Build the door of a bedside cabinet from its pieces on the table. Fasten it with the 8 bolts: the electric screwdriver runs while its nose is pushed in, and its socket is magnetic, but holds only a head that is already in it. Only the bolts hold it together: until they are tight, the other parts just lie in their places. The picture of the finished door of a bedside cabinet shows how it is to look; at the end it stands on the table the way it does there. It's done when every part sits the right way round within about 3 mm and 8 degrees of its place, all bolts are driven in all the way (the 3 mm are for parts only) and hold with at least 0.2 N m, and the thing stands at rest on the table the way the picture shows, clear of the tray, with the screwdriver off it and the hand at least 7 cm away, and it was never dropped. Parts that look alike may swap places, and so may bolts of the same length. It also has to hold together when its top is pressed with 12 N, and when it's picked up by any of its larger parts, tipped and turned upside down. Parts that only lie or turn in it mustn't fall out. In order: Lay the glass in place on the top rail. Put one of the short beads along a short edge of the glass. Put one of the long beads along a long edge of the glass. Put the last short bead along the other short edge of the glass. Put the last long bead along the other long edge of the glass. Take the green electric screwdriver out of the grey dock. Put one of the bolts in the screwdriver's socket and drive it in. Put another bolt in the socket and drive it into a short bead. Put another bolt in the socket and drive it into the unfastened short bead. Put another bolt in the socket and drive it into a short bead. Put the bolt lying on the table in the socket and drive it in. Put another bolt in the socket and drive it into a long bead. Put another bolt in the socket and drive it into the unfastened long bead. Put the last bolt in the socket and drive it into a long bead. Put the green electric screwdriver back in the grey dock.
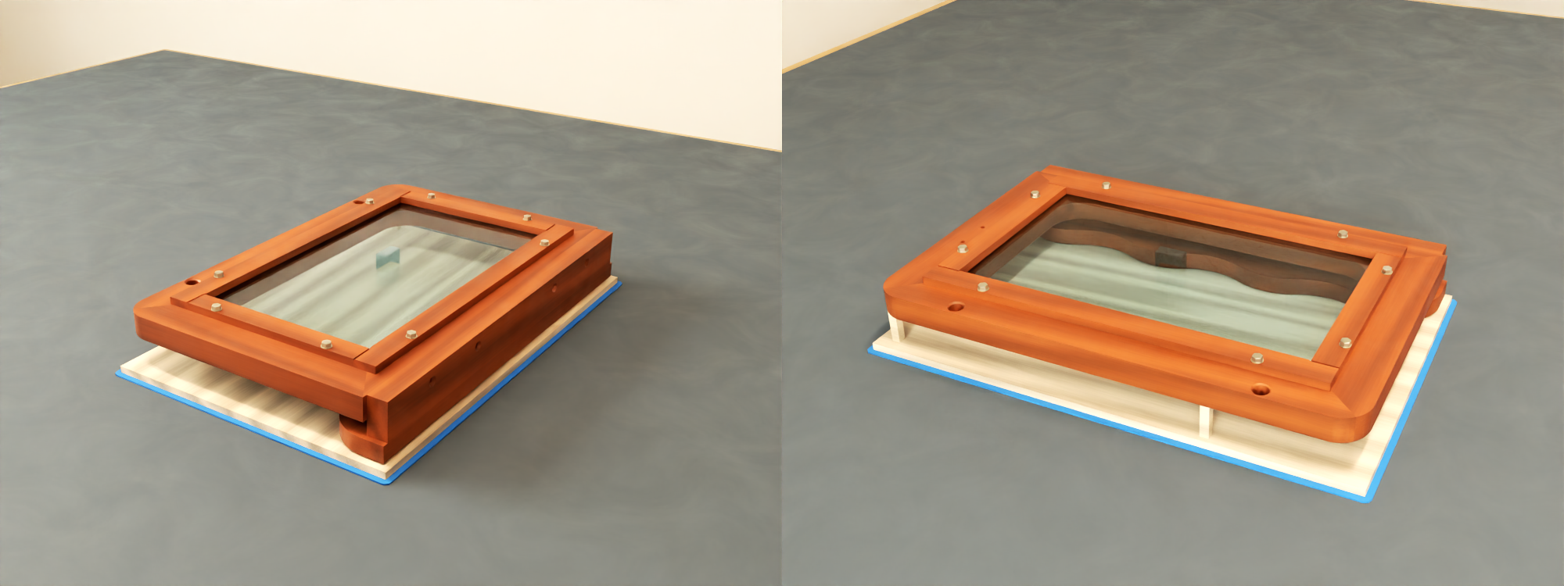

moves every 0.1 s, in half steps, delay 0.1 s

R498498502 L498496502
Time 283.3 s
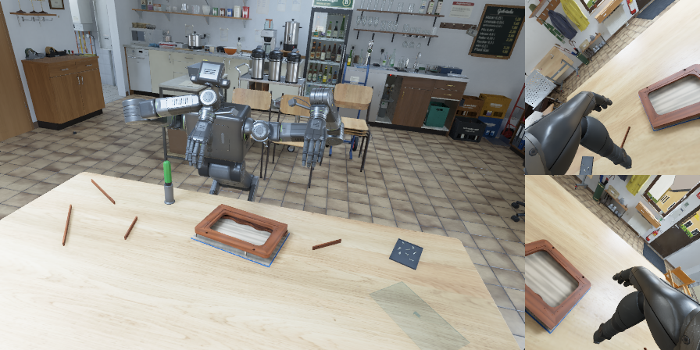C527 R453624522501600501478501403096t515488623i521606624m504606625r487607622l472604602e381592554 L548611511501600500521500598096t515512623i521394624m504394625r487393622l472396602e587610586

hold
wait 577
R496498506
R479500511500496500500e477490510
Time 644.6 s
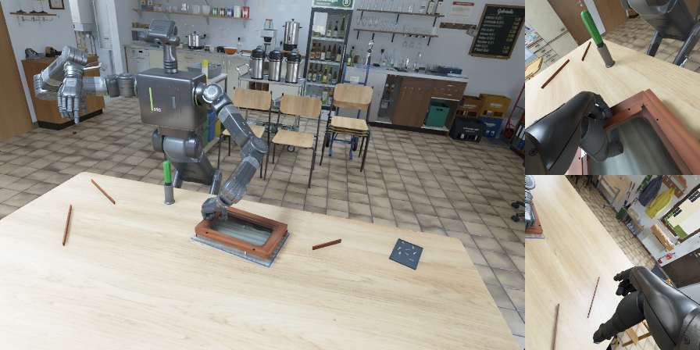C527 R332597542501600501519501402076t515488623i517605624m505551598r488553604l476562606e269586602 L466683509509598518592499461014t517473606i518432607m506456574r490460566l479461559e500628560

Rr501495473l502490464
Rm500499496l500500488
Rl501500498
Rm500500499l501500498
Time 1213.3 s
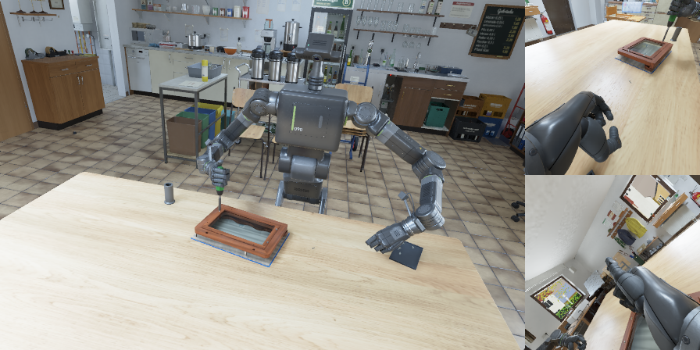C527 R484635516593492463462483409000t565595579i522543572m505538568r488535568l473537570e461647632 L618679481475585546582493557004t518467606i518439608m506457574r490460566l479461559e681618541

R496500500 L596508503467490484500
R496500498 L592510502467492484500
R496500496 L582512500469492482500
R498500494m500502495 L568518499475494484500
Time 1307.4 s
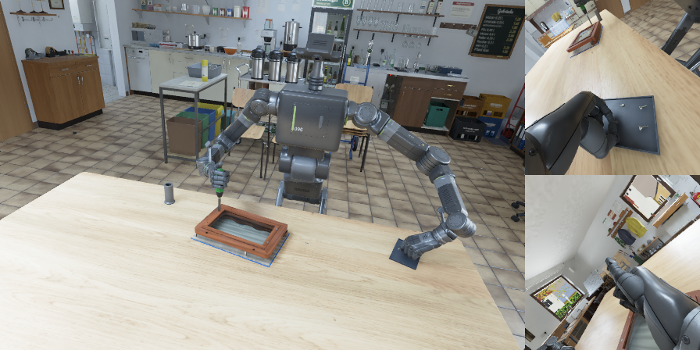C527 R484637516593493463463482409000t565595579i522542571m506537567r489535567l473536569e462648631 L654693482502599516600499494000t518459606i519448607m507455563r490458556l478458551e681617539

L500498522
L499500520
L499498514t500496498i500504498
L500496504t500495497i500505497
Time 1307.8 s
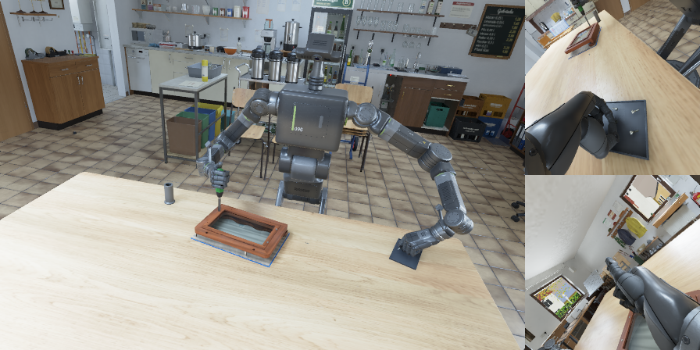C527 R484637516593493463463482409000t565595579i522542571m506537567r489535567l473536569e462648631 L654693487502599516600499494000t518459606i520448607m507455563r490457556l478458551e684615542

L498488496t500496498i500504498m500500501
L496478494502502500500t500500499i500500499m500501504r500501502l500501501
L495470492504504500500t500504500i500496500m500501509r500502507l501502505
L491470487506508500500t500508501i499492500m500501506r500502508l501503506
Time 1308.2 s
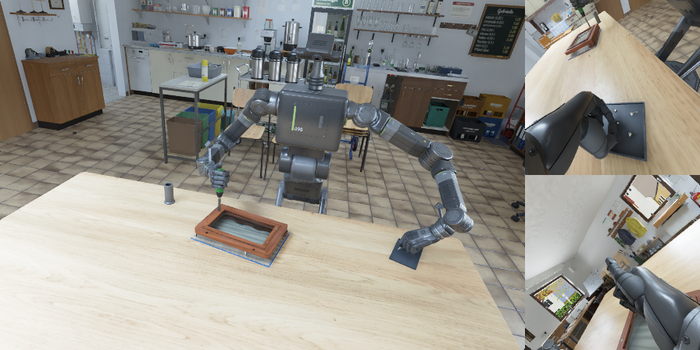C527 R484637516593493463463482409000t565595579i522542571m506537567r489535567l473536569e462648631 L654691487501599516600500493000t518459605i519447607m507456565r490458557l478459552e684614542

L489478485506508502500l501501506
Lm500500502r500501503
L496496496r500500502l500500502
Lm500500502
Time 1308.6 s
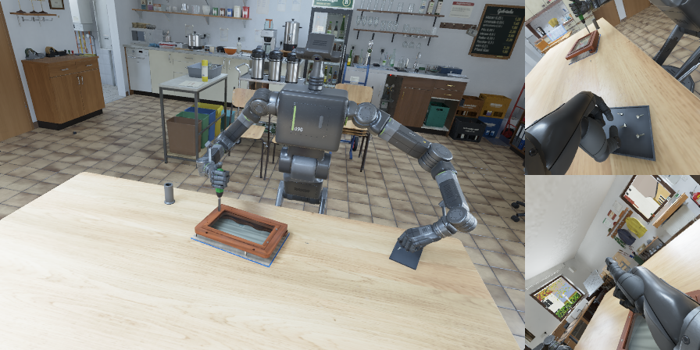C527 R484638516593493463463482409000t565595579i522542571m506537567r489535567l473536569e462648631 L653687485501598519599501489003t518466606i518440608m507457571r490460565l479461558e682615539

Lm499500502r500500501l500500501
Lm499500502
Lm500500502
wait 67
L498502500
L500512506502500498500t500499500
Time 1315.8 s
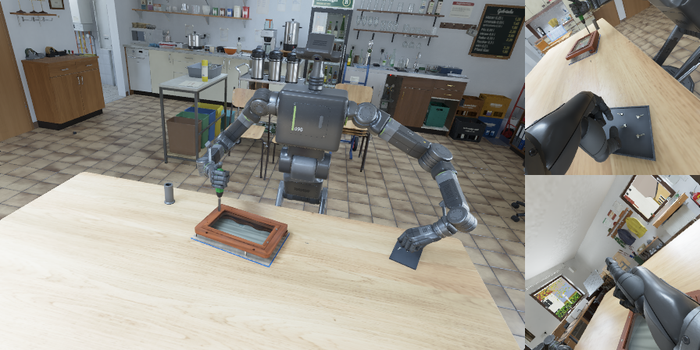C527 R484637516593493463463482409000t565595579i522542571m506537567r489535567l473536569e462648631 L653687485501598519599501489004t518467607i518439608m507457574r490460566l479461560e682615539

L501522510
L501526512502502500500t500497499i500503499m500500499r500500499l500500499
L499524508t501495498i501505498m500500497r500500497l500500497
L498518504l501500497
